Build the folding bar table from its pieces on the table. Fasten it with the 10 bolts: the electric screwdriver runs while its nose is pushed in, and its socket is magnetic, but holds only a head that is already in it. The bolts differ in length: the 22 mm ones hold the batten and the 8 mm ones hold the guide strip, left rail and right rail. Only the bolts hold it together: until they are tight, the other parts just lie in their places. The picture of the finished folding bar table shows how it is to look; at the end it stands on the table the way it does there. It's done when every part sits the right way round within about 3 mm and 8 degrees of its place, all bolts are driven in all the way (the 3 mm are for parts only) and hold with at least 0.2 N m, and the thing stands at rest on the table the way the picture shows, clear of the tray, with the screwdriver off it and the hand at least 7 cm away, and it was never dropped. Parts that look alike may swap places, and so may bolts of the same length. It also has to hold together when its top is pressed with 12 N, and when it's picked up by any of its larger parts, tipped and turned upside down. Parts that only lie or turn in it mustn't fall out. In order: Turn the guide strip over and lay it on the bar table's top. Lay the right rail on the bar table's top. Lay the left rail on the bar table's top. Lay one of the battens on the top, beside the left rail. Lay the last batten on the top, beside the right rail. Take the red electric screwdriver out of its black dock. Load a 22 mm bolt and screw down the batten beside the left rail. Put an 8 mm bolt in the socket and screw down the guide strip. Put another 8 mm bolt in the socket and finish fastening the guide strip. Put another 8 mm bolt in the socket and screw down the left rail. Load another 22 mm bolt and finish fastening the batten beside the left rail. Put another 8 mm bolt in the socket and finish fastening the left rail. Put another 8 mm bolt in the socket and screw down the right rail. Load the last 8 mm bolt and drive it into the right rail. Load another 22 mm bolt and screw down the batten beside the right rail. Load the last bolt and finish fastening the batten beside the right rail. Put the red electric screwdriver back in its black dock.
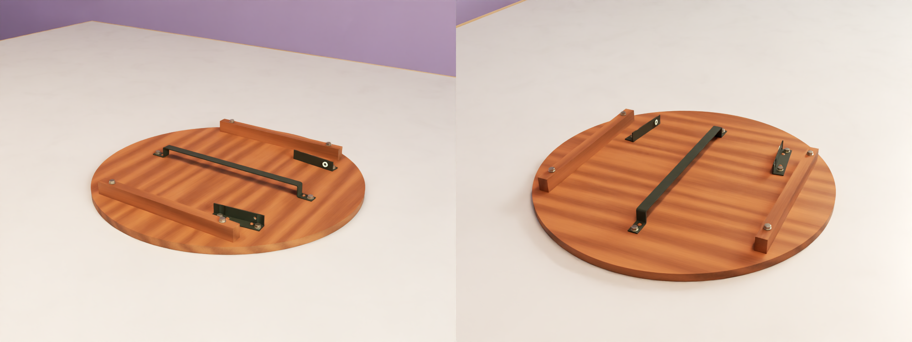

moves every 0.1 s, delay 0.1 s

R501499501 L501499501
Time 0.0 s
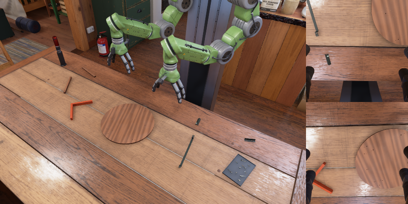C543 R453676512500600499583500444126t518426647i518574647m482574647r482426647e516637549 L518674452499600500418499557126t518574647i518426647m482426647r482574647e583638485

hold
hold
L501500500
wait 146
L502500500
L503500497498499500500
L505501492496498499500
L507502487494496498500
L509502481492495498500
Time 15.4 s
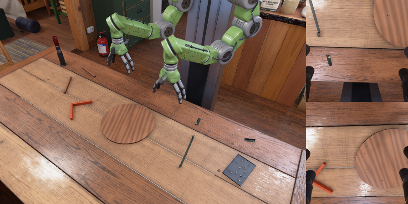C543 R453676512500600499583500444126t518426647i518574647m482574647r482426647e516637549 L519675450499600497417501556126t518574647i518426647m482426647r482574647e583639485

L511502476490494498500e503500501
L513501471488493497500
L516500467486492497500
L519499462483491497500e505502502
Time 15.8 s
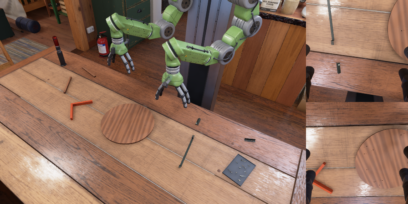C543 R453676512500600499583500444126t518426647i518574647m482574647r482426647e516637549 L523676440504599485413511548126t518574647i518426647m482426647r482574647e584639485

L520496459480490497500
L522493456478490497500e507501503
L523489453477490498500
L524486452475490499500e508501503
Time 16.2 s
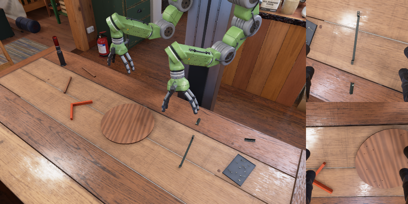C543 R453676512500600499583500444126t518426647i518574647m482574647r482426647e516637549 L531675422512591461408525531126t518574647i518426647m482426647r482574647e586640485

L524481451473491500500
L523476452471492500500e509502505
L522471453470494501500
L519467456469496502500e509502506
